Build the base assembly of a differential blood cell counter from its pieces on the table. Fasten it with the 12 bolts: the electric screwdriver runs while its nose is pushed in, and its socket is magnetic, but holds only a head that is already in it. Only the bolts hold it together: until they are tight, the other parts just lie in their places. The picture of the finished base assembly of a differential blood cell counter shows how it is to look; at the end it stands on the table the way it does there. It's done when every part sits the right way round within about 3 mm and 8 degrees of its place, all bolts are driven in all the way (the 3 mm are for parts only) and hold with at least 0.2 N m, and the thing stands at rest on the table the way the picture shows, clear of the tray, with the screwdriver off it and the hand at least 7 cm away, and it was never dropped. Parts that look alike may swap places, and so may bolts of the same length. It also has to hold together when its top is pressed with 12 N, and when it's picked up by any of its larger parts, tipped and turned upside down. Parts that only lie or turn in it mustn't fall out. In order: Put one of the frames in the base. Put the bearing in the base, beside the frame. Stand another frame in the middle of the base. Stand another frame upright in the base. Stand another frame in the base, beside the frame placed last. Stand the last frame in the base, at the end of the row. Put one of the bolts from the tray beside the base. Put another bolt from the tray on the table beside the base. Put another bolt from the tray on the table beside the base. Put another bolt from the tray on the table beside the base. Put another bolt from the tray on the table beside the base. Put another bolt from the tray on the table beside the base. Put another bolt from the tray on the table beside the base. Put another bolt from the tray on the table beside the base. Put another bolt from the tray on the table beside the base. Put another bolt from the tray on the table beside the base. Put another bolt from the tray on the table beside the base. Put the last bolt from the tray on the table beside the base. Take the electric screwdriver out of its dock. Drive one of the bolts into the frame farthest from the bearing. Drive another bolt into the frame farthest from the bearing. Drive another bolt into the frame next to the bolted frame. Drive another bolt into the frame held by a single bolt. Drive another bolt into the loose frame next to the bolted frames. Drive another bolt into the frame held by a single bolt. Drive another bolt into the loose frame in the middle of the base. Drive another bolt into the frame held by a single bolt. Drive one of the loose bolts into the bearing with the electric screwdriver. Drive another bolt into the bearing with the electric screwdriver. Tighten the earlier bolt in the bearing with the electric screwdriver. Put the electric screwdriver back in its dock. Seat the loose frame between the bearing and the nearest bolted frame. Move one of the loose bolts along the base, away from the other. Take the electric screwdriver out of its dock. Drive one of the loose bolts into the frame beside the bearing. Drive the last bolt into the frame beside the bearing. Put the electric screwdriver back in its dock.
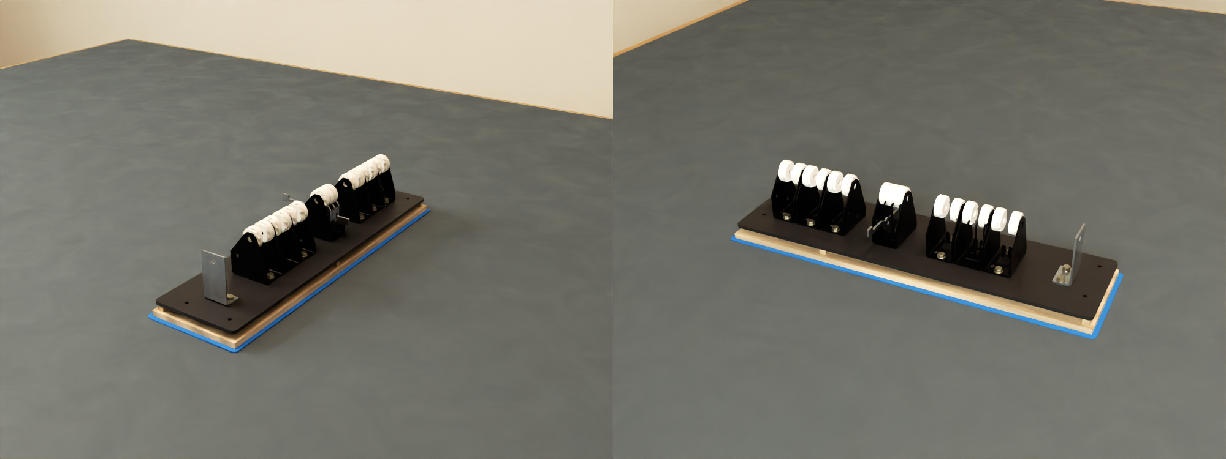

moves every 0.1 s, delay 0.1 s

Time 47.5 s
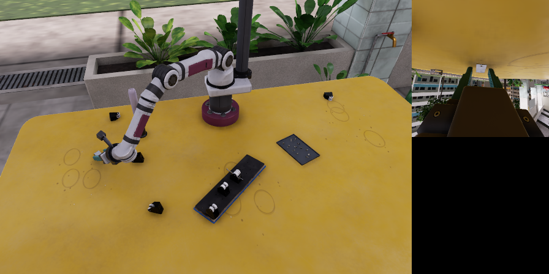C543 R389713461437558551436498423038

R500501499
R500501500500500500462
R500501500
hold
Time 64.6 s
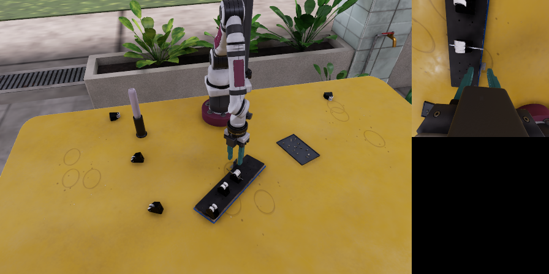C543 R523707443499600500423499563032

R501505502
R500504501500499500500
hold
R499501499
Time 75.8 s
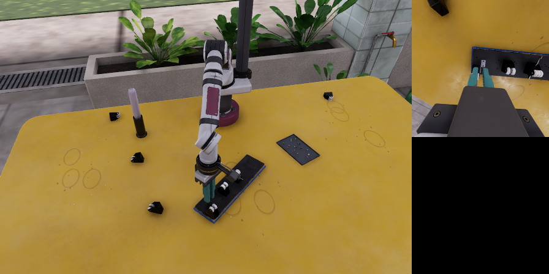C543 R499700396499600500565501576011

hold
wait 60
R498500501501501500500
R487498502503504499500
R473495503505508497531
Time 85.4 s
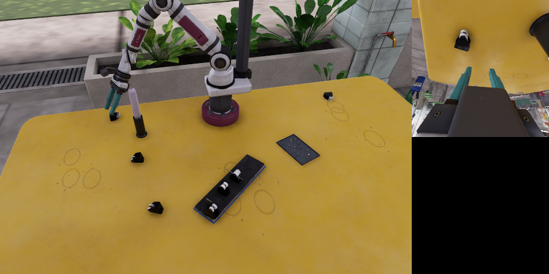C543 R391697511453580463555494417042

R498510522497509510500
R499514522497508510500
R500519516499506507500
R501521508500503504500
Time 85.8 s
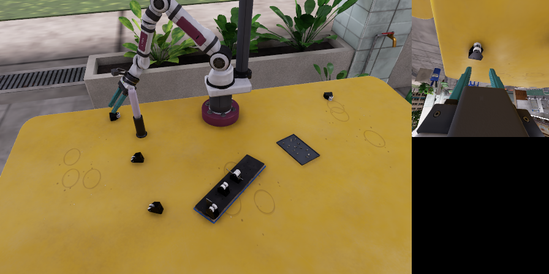C543 R390702519440572465547496412042

R501514502
hold
hold
hold
hold
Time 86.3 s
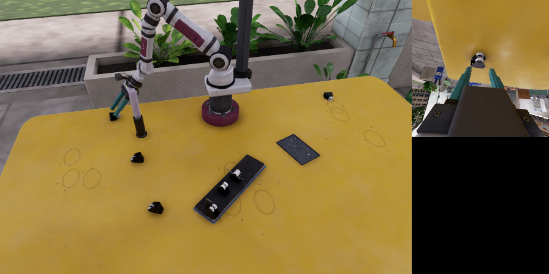C543 R390707520438571466545498411042

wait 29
R501501501
R505504505
R508509508500501500500
R507512507
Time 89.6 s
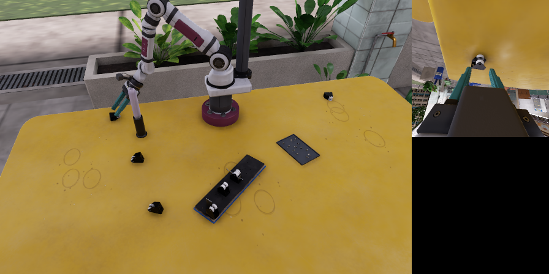C543 R392708522438571467545498411042

R504513503
R501510501
R500506500
R500503499
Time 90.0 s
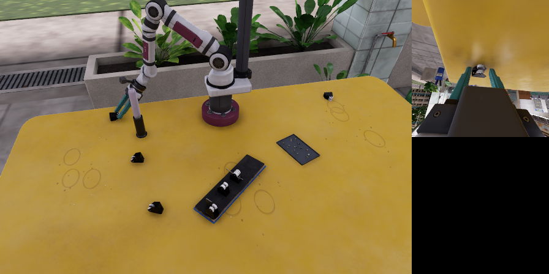C543 R393713523437571467545498411042

hold
R500501499
R500501500500501500460
R499501500500500500460
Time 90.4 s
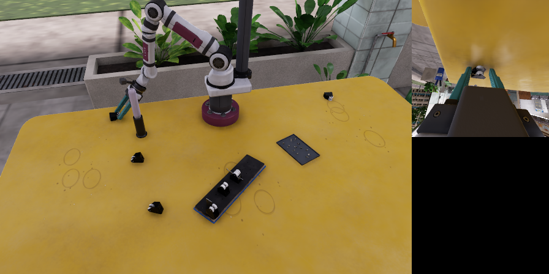C543 R393714523437571467544498410042

R500500500500500500460
R500500500
hold
R500500500500500500472
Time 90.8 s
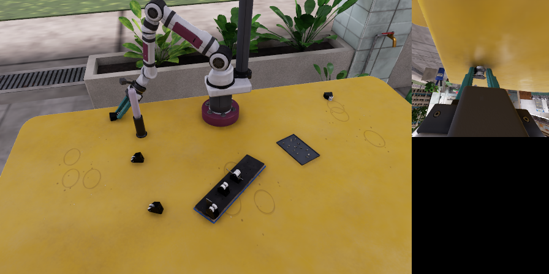C543 R393714523437571467544498410021

hold
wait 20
R500498500
R500494500
R500490500
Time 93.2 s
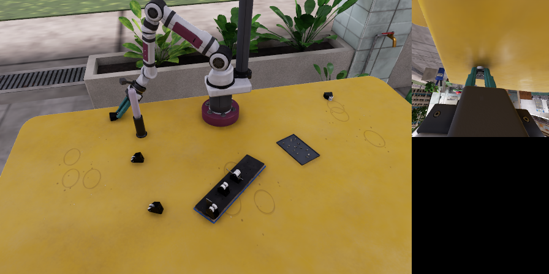C543 R393714523437571468544498410018

R500486500
R498483495501498498500
R494482487504495495500
R491483481506492493500
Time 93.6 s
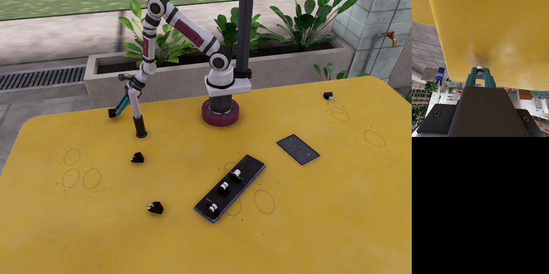C543 R393708522438572467545498411018

R489484479507491493500
R489487480507492493500
R491490482506493494500
R492491484505493495500
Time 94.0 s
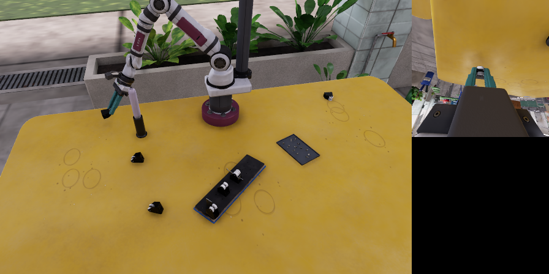C543 R389702513451581468556501417018

R492491484505493495500
R493491482505493494500
R493490479506492494500
R495489473508490493500
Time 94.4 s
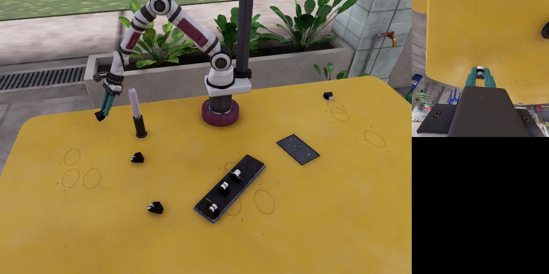C543 R385697504463588471566503425018

R497488466510487493500
R501488460512484493500
R507488455513481493500
R512489454514480494500
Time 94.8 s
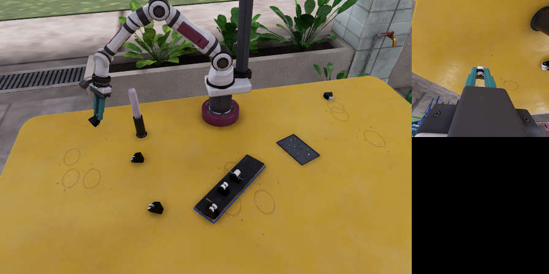C543 R385693491476595479579506438018

R515490454514480495500
R519492455513480496500
R524494457513480496500
R527496459513479497500
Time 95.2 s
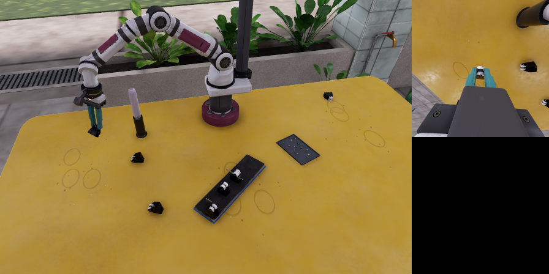C543 R393688469489599497595510470018

R529499460512479497500
R532500462512479497500
R534500465512479498500
R537498467512479499500
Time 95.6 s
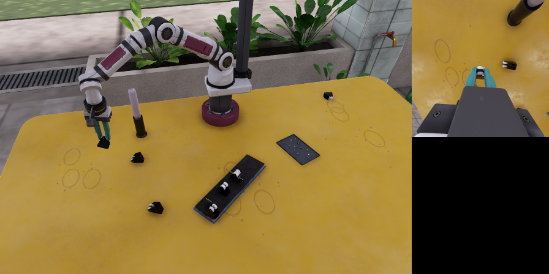C543 R407687452491599514600509504018

R540498468513480499500
R541499469513480498500
R541500471513480498500
R541500472512479499500
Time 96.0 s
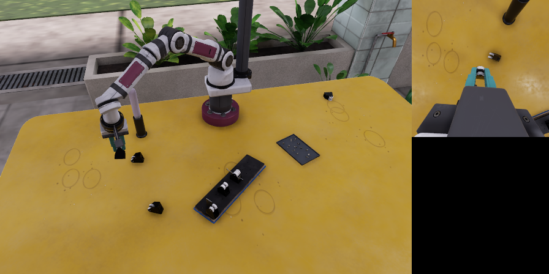C543 R422686440486595528595505532018

R542500474512479500500
R543501478512480501500
R545502483512480501500
R547504489511480501500
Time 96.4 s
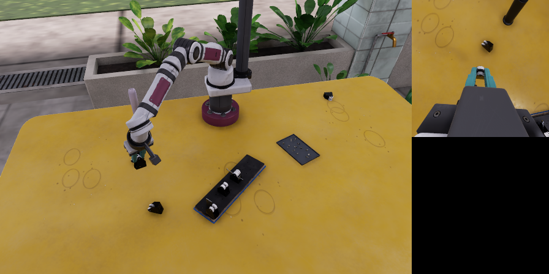C543 R440686429474588539580497560018

R547505494510480502500
R548507500510480503500
R549510507508481504500
R549513513506482504500
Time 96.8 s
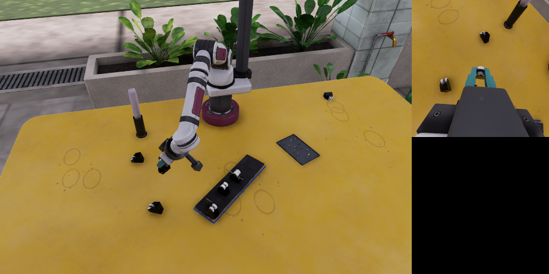C543 R461688426457580542557488581018

R546515517504483504500
R542517521503484505500
R540519525502484505500
R533521523502486504500
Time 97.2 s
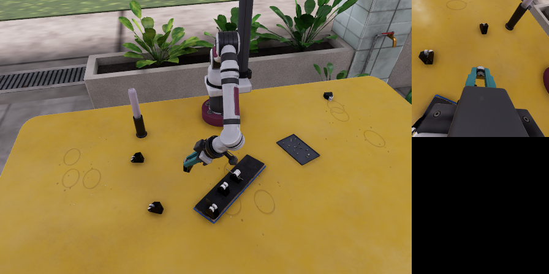C543 R481694433440573533534486593018

R523523517501490503500
R513522511501495501500
R505517506
R500512501
